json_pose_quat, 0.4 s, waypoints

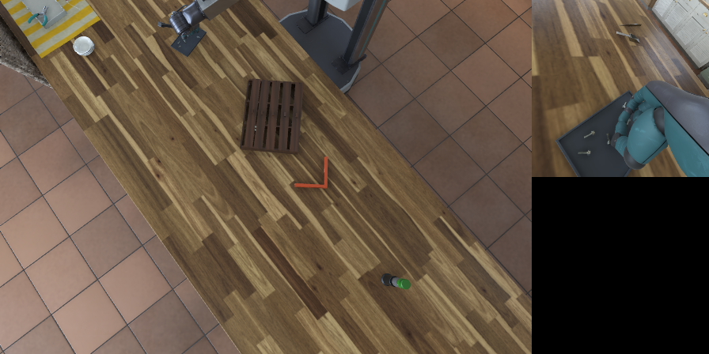R 644 -206 16, 23 -1 -97, -74 -65 -17, 0, tips 17 43 103, 20 54 102, 7 33 76, -8 29 69, -17 31 61. Base. Camera 926 781 1434, -11 -17 -98, -79 61 -2
{"arm": {"position": [0.644, -0.206, 0.016], "rotation": [0.045, -0.901, 0.418, -0.105], "gripper": 0.000, "thumb": [0.017, 0.043, 0.103], "index": [0.020, 0.054, 0.102], "middle": [0.007, 0.033, 0.076], "ring": [-0.008, 0.029, 0.069], "little": [-0.017, 0.031, 0.061]}, "base": [0.000, 0.000, 0.000]}

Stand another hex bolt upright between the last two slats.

{"arm": {"position": [0.649, -0.138, 0.031], "rotation": [0.059, -0.940, 0.323, -0.093], "thumb": [0.018, 0.044, 0.102], "index": [0.019, 0.054, 0.102], "middle": [0.007, 0.034, 0.076], "ring": [-0.008, 0.029, 0.068], "little": [-0.016, 0.031, 0.062]}}
